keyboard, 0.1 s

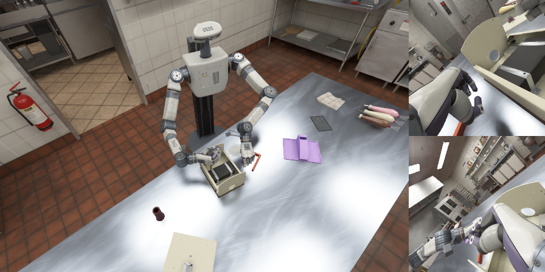R 25 889 676, 78 0 63, 63 -8 -77, 0, tips 18 32 122, 22 44 123, 5 41 122, -10 39 75, -21 37 73. L 167 1022 654, -5 96 -29, -9 29 95, 3, tips 17 -34 107, 18 -61 108, 7 -44 74, -10 -40 66, -22 -39 60. Base. Camera 1075, -5 75 66, 100 7 0

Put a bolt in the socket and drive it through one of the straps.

-
